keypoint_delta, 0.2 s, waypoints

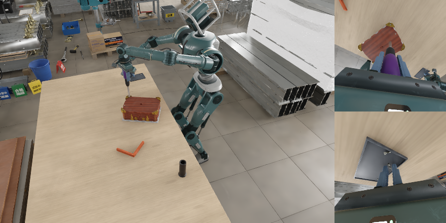R -344 1166 1906, 16 91 39, -93 0 38, 12. L -289 858 1370, 0 100 0, -61 0 80, 34. Base. Camera 1185, -1 65 76, 100 2 0

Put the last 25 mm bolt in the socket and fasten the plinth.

R501500501495500501504500497 L500499500521500473480500528 B500500500
